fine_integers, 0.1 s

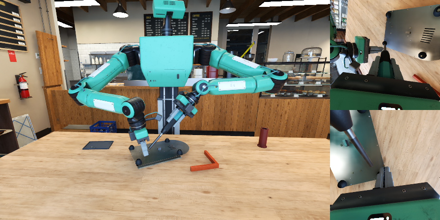R 532 -61 85, -7 18 -98, 91 41 1, 2. L 447 50 198, 29 -64 -71, -30 65 -70, 28. Base. Camera 1146 82 431, -97 -9 -24, -9 100 -1
53201,-6138,8534,-16101,-25054,-1669,161,44703,4985,19803,-5971,27044,-11067,2753,0,0,0

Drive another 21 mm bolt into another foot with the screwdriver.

53010,-6186,8546,-16100,-25058,-1662,18,44685,5008,19877,-5966,27027,-11094,0,1,-3,-4
